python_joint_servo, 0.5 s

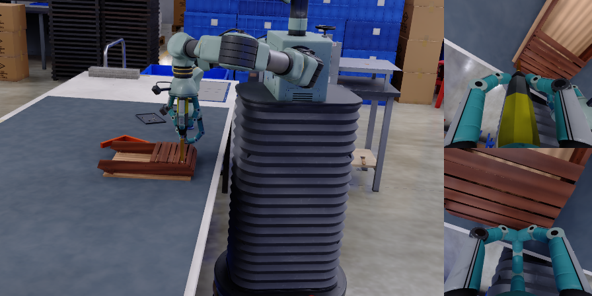R joints 79 4 -88 102 -136 106 -6, 402 95 74, 1 10 -99, -35 -93 -10, 0, tips 0 -6 132, 5 3 132, -6 3 131. L joints 111 48 -107 118 -109 101 0, 425 234 189, -2 2 -100, 81 -58 -3, 27, tips 0 22 146, 19 -10 146, -19 -10 146. Torso joints 306. Base. Camera 476 1782 652, -11 -94 -33, -99 10 5
right.servo_j([1.381, 0.065, -1.543, 1.772, -2.367, 1.847, -0.096])
right.gripper.move(0.000)
right.move_thumb(0.000, -0.006, 0.132)
right.move_index(0.005, 0.003, 0.132)
right.move_middle(-0.006, 0.003, 0.131)
left.servo_j([1.940, 0.843, -1.870, 2.066, -1.908, 1.763, 0.003])
left.gripper.move(0.027)
left.move_thumb(0.000, 0.022, 0.146)
left.move_index(0.019, -0.010, 0.146)
left.move_middle(-0.019, -0.010, 0.146)
torso.move(0.306)
base.move(0.000, 0.000, 0.000)

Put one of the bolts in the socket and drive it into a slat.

right.move_thumb(0.000, 0.000, 0.127)
right.move_index(-0.005, -0.002, 0.124)
right.move_middle(0.005, -0.003, 0.123)
left.servo_j([1.948, 0.843, -1.869, 2.064, -1.904, 1.770, -0.004])
left.gripper.move(0.012)
left.move_thumb(0.000, -0.007, 0.129)
left.move_index(-0.011, 0.011, 0.123)
left.move_middle(0.010, 0.011, 0.124)
